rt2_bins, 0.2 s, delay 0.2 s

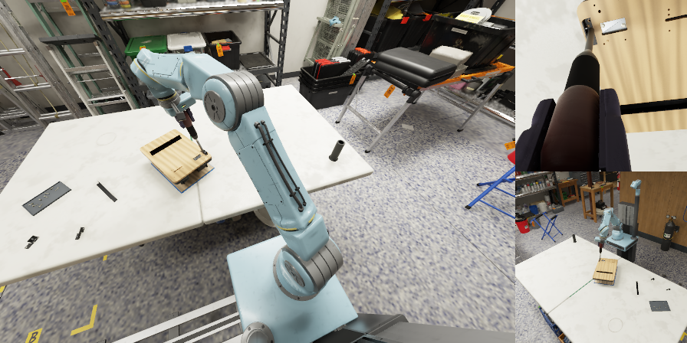R 615 238 280, 2 -12 -99, -46 88 -12, 34. Base. Camera 11 159 674, 59 -21 -78, -34 -94 0

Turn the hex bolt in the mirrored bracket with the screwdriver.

0 128 128 128 128 128 128 166 128 128 128
